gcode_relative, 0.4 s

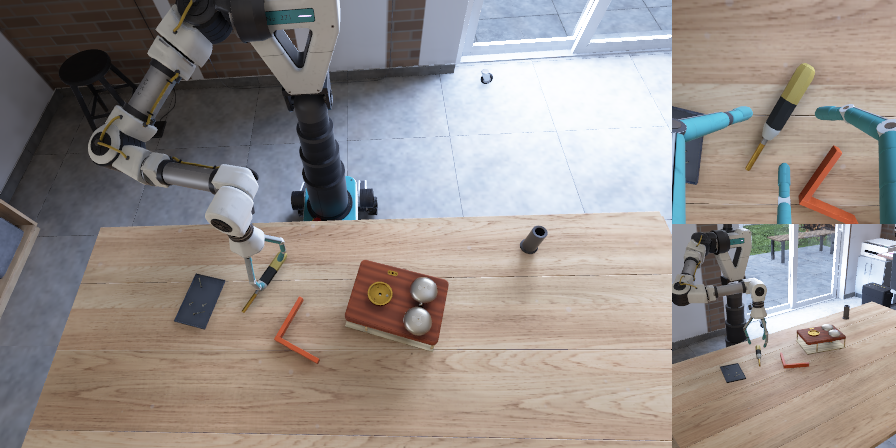R 488 -124 847, 0 0 -100, 49 87 0, 84, tips 0 -48 200, 41 24 199, -42 24 199. Base. Camera 908 167 1808, -49 -9 -86, -2 100 -9

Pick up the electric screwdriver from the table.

G91 G1 X-0.3 Y-1.0 Z-24.3 A0.0 B0.0 C0.0 S70.0
M100 (thumb) 0.0 5.3 0.0
M100 (index) -3.9 -2.0 0.0
M100 (middle) 4.0 -2.4 0.0
